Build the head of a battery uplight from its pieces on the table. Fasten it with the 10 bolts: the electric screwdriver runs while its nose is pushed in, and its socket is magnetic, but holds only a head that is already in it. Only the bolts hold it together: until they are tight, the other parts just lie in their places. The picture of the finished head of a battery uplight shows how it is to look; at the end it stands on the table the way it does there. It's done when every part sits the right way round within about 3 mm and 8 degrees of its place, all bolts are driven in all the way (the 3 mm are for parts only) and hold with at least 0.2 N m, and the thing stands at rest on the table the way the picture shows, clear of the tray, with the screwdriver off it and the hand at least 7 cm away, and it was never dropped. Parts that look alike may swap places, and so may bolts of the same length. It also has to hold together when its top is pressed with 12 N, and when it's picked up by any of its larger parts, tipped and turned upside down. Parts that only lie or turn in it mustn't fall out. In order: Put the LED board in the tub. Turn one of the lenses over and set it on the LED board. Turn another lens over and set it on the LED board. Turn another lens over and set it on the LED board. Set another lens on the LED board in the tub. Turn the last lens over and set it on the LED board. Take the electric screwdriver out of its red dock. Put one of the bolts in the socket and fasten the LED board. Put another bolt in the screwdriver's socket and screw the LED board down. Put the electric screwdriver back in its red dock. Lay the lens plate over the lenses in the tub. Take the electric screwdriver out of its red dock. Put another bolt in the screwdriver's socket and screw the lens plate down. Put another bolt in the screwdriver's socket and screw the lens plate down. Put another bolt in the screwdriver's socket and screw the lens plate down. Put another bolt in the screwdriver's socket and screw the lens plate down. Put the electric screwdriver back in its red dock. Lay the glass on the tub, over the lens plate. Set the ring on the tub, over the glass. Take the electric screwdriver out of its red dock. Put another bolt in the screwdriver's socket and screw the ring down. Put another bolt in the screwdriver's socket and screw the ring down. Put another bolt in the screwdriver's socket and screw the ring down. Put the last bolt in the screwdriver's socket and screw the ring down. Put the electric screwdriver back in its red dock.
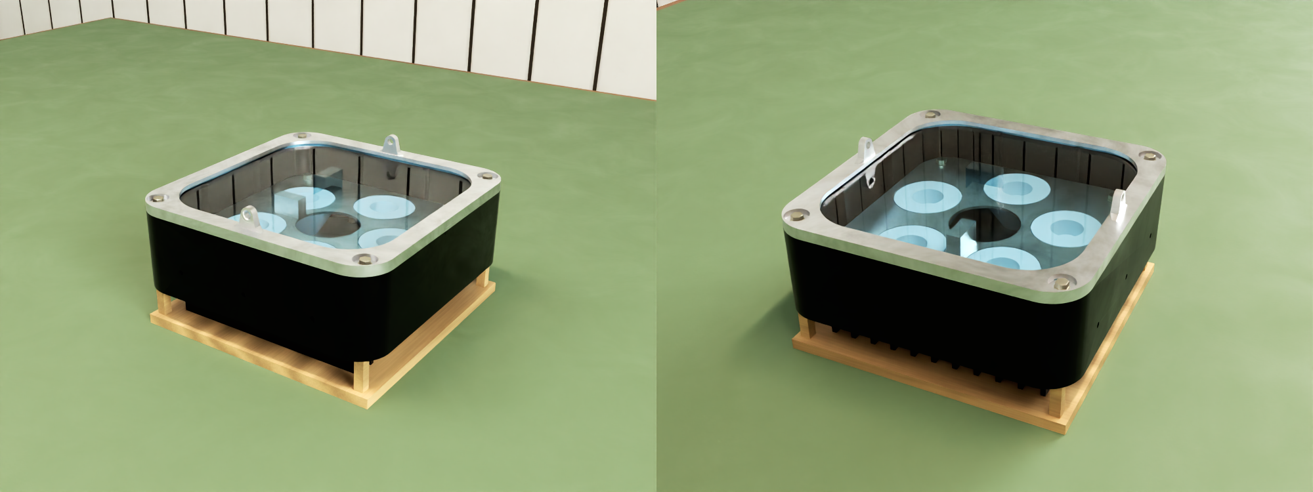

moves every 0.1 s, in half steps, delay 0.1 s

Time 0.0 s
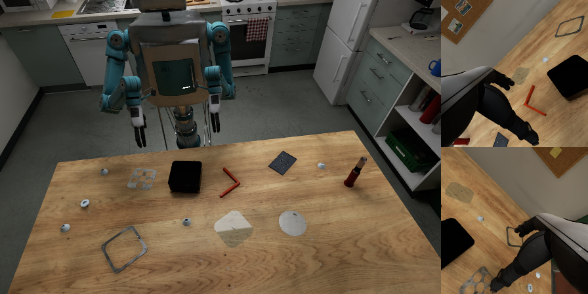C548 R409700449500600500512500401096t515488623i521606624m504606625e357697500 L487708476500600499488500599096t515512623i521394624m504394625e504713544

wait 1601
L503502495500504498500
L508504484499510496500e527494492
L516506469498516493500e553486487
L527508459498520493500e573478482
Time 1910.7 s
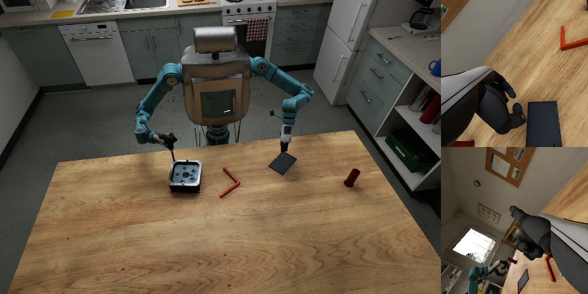C548 R445718468592473527530507405000t566595579i521531568m505532559e380746547 L573750469500600500513500599006t518468607i518438608m506456574e613725551

R503502503
hold
R500500502
hold
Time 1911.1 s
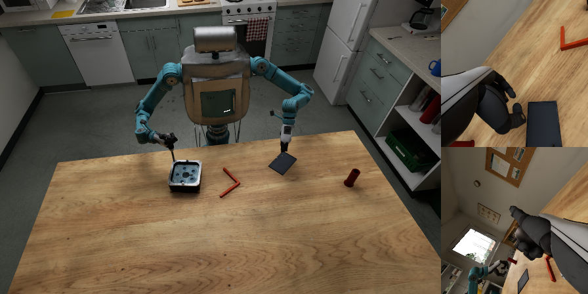C548 R445718468592473527530507405000t566595579i521531568m505532559e379745547 L573750469500600500513500599006t518468607i518438608m506456574e613725551

R498500500
hold
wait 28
R502502500
hold
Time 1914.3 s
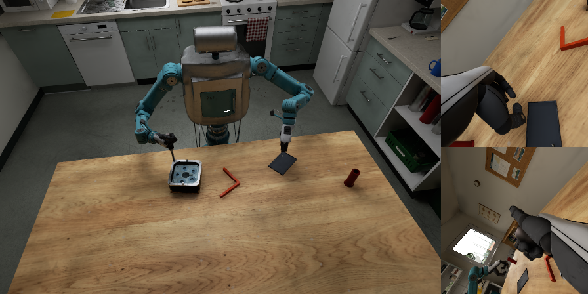C548 R445718468592473527530507405000t566595579i521531568m505532559e379745547 L573750469500600500513500599006t518468607i518438608m506456574e613725551

R502504500
R502506500
hold
R500508500
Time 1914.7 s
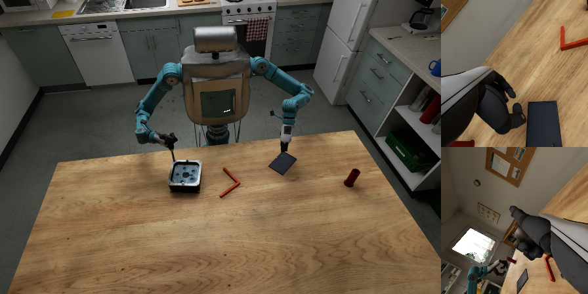C548 R446718468593474527530507405000t566595579i521531568m505532559e379745547 L573750469500600500513500599006t518468607i518438608m506456574e613725551

R500508498
R500508498
R500508498
R500508500
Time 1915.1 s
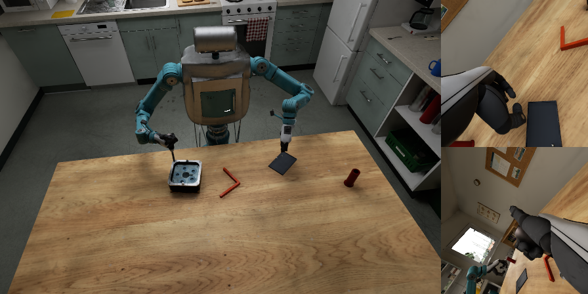C548 R446719468593474527530507405000t566595579i521531568m505532559e379745547 L573750469500600500513500599006t518468607i518438608m506456574e613725551

hold
hold
hold
hold
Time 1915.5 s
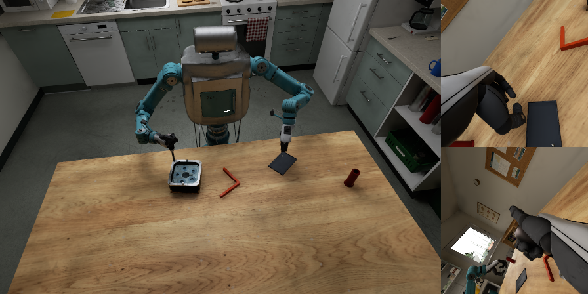C548 R446719468593475527530507405000t566595579i521531568m505532559e379745547 L573750469500600500513500599006t518468607i518438608m506456574e613725551

hold
hold
R498506500
hold
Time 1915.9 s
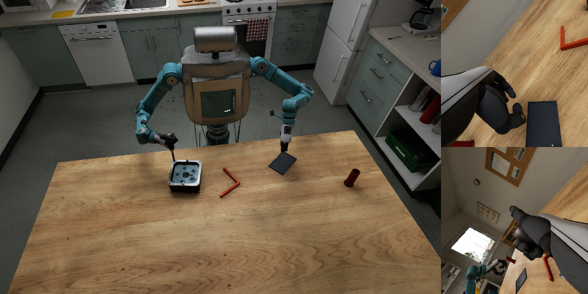C548 R446719468593475528530507405000t566595579i521531568m505532559e379745547 L573750469500600500513500599006t518468607i518438608m506456574e613725551

hold
R500508498
hold
hold
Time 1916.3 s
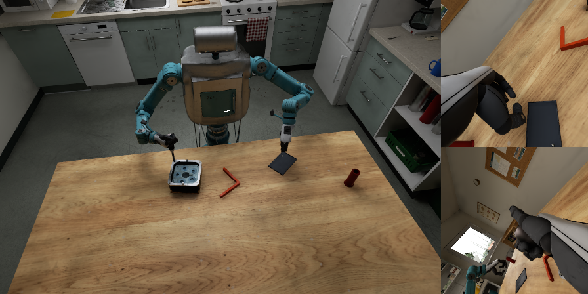C548 R446719468593475528530506405000t566595579i521531568m505532559e380745547 L573750469500600500513500599006t518468607i518438608m506456574e613725551

hold
hold
R498506500
hold
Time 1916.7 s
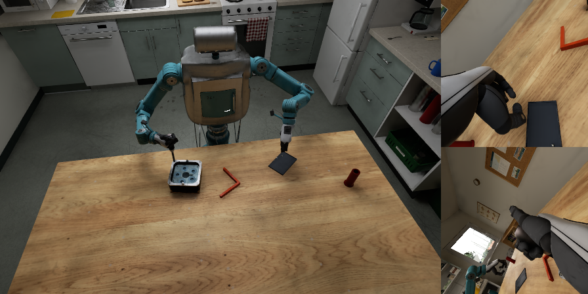C548 R446719468593475528530507405000t566595579i521531568m505532559e380745547 L573750469500600500513500599006t518468607i518438608m506456574e613725551

hold
hold
hold
hold
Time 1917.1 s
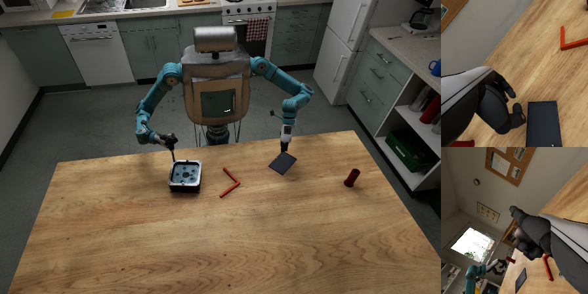C548 R446720468593475528530507405000t566595579i521531568m505532559e380745547 L573750469500600500513500599006t518468607i518438608m506456574e613725551

hold
hold
hold
R500506498
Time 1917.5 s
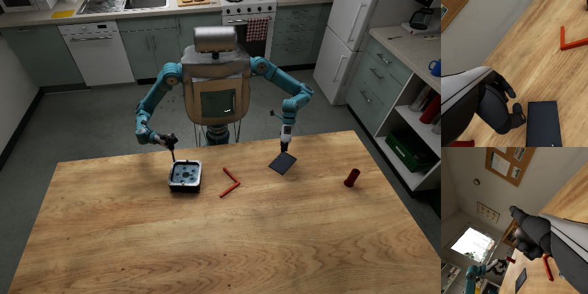C548 R446720468593475528530507405000t566595579i521531568m505532559e380745547 L573750469500600500513500599006t518468607i518438608m506456574e613725551

hold
R498506500
R498506500
hold
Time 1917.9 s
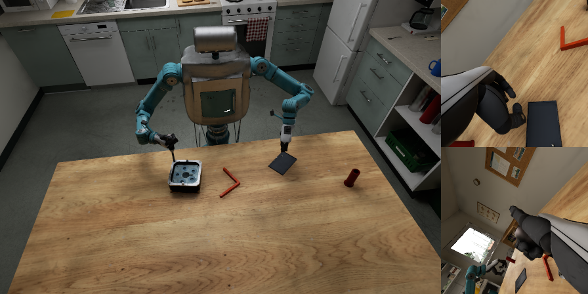C548 R446720468593475528530507405000t566595579i521531568m505532559e380745547 L573750469500600500513500599006t518468607i518438608m506456574e613725551

hold
R500506500
hold
hold
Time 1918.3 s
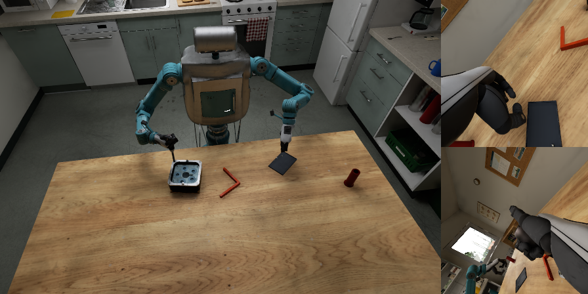C548 R446720468593474528531507405000t566595579i521530567m505531558e380745547 L573750469500600500513500599006t518468607i518438608m506456574e613725551

hold
R498506500
R498508500
hold
hold
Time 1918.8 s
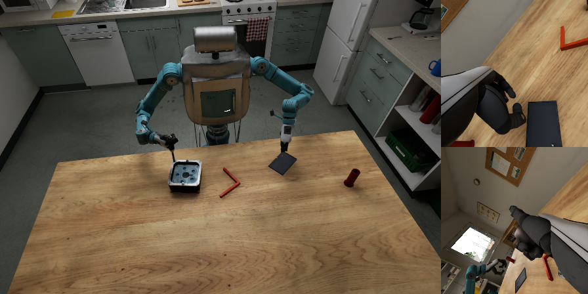C548 R446720468593475528530506405000t566595579i521531568m505532559e380745547 L573750469500600500513500599006t518468607i518438608m506456574e613725551

hold
hold
R499508498
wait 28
R498504500
R498502500
R496498499
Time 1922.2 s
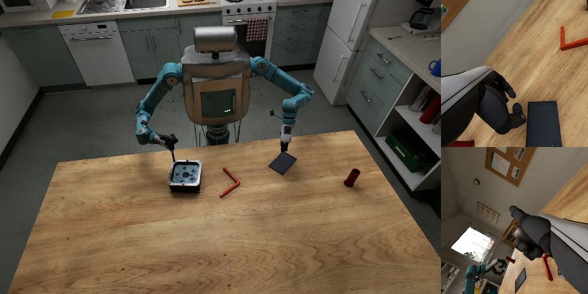C548 R446720468593475528530506405000t566595579i521531568m505532559e380745547 L573750469500600500513500599006t518468607i518438608m506456574e613725551

R495492497
R495486497
R496480499
R498470501
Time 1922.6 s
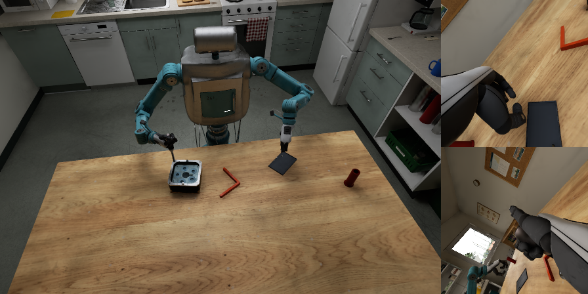C548 R445718468592473527530507405000t566595579i521531568m505532559e379745547 L573750468500600500513500599006t518468607i518438608m506456574e613725551

R500468500
R500474500
hold
hold
